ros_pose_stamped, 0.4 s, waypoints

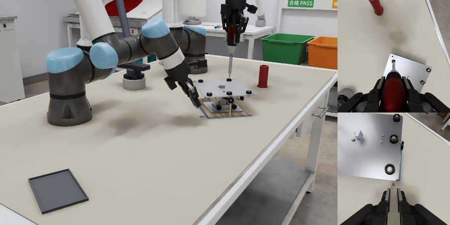R 410 -180 65, 32 37 -87, 76 -65 0, 14. L 419 81 246, -2 0 -100, 88 -47 -2, 38. Camera 962 -1166 433, -52 78 -34, 83 56 0
right_pose: {position: {x: 0.4102, y: -0.1797, z: 0.0651}, orientation: {x: -0.878, y: -0.405, z: -0.233, w: 0.106}}
right_gripper: {position: 0.0140}
left_pose: {position: {x: 0.4190, y: 0.0806, z: 0.2462}, orientation: {x: -0.858, y: -0.514, z: 0.008, w: 0.004}}
left_gripper: {position: 0.0378}

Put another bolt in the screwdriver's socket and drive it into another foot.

right_pose: {position: {x: 0.4103, y: -0.1796, z: 0.0654}, orientation: {x: -0.878, y: -0.405, z: -0.233, w: 0.106}}
left_pose: {position: {x: 0.4193, y: 0.0801, z: 0.2404}, orientation: {x: -0.858, y: -0.514, z: 0.006, w: 0.005}}
left_gripper: {position: 0.0280}
